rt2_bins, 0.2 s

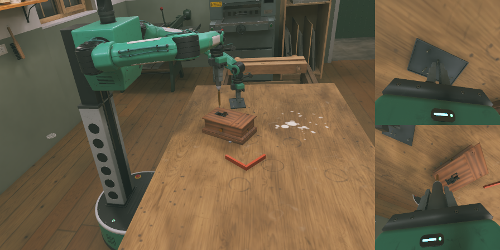R 543 144 275, 0 0 -100, 64 -77 0, 35. L 629 414 27, 0 0 -100, 40 -92 0, 8. Base. Camera 738 -1306 801, -23 85 -48, 97 21 -10

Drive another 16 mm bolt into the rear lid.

0 128 128 126 128 128 128 196 128 128 128 128 128 128 234 128 128 128
